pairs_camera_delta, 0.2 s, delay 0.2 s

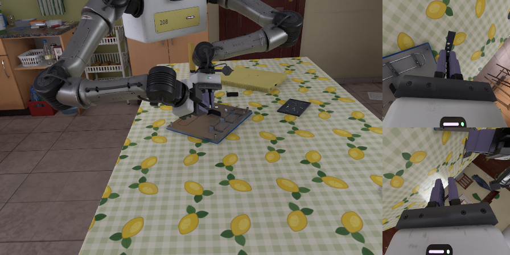R 27 -54 909, 59 31 75, -3 -91 40, 12. L 55 -76 1041, 8 99 -7, -86 3 -51, 7. Base. Camera 571, -6 -88 -47

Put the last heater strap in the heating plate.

R: position x=-28 y=+39 z=-28 rotation rx=-27.3 ry=-17.6 rz=+10.2 | L: position x=-47 y=+0 z=+81 rotation rx=+13.1 ry=-10.9 rz=-0.4 grip=-7 | base forward=+0 left=+0 turn_left=+0.0
